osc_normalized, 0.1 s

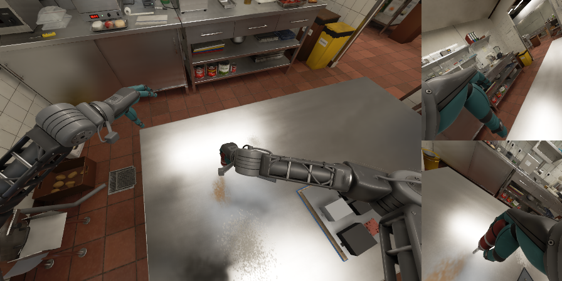R 478 -54 889, -5 1 -100, 96 29 -4, 36, tips 14 20 124, 25 73 126, 7 69 125, -10 40 65. L 567 243 1104, 43 -17 -88, -83 30 -47, 96, tips 15 12 123, 21 -106 124, 4 -106 125, -13 -107 122. Base. Head 3 59. Camera 228 3 1475, 51 2 -86, 4 -100 0

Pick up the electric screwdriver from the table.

[0.001, 0.003, 0.002, -0.008, -0.002, 0.000, 0.23, 0.000, 0.000, 0.000, 0.000, 0.000, 0.000, 0.000, 0.012, 0.000, 0.000, 0.000, 0.000, 0.000, 0.000, 0.000, 0.000, 0.000, 0.000, -1.00, 0.000, 0.000, 0.000, 0.000, 0.000, 0.000, 0.000, 0.000, 0.000, 0.000, 0.000, 0.000, 0.000, 0.000, 0.000, 0.000, 0.000]
